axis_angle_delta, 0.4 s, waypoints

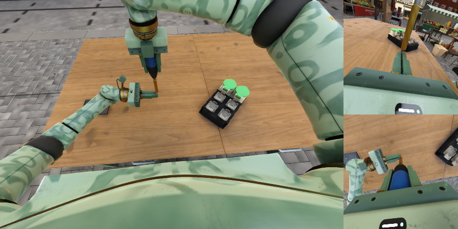R 484 33 268, 2 0 -100, 0 -100 0, 36. L 485 43 112, 0 -99 -11, -100 0 0, 3. Base. Camera 142 -6 561, 45 -4 -89, -9 -100 0

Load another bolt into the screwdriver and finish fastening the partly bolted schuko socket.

right position: 0.0 0.2 -1.1; gripper: 2.6
left position: -0.1 0.0 0.1; gripper: 0.0
base: 0.0 0.0 0.0
